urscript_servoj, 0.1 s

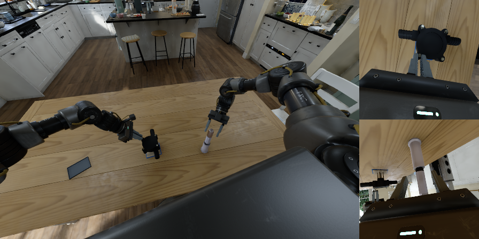R joints 84 47 -122 79 -61 53 -9, 412 -333 899, -49 59 -64, -77 -64 0, 60. L joints 77 25 -97 87 -53 7 -128, 529 67 894, -8 -49 -87, -99 15 0, 8. Torso joints 804. Base. Camera 122 -26 1494, 59 -22 -78, -35 -94 0
servoj([1.4736, 0.8239, -2.1354, 1.3758, -1.0594, 0.9220, -0.1656]) # right
rq_move(115) # right
servoj([1.3396, 0.4323, -1.6962, 1.5139, -0.9262, 0.1249, -2.2385]) # left
rq_move(236) # left
set_torso([0.804])
set_base([0.000, 0.000, 0.0000])

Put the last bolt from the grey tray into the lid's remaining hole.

servoj([1.3334, 0.4357, -1.6982, 1.5147, -0.9189, 0.1186, -2.2448]) # left
rq_move(255) # left
